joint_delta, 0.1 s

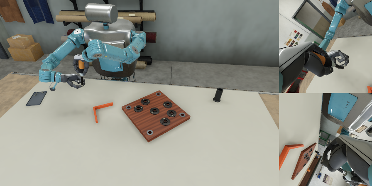R joints 82 29 -57 73 133 -80 -149, 579 -34 924, 32 87 -37, -94 35 0, 0, tips 17 40 106, 19 54 108, 6 45 65. L joints 105 3 -42 45 102 -98 -66, 597 -9 1047, 4 -29 -96, 38 89 -25, 22, tips 15 -23 124, 24 -61 126, 6 -57 126. Torso joints 162. Base. Camera 1351 481 1550, -76 -16 -63, -18 98 -3

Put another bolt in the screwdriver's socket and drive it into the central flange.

R500500500501500500500500t500503498i501497498m500500501 L501500500501500500501485t500489498i499506498m500503499
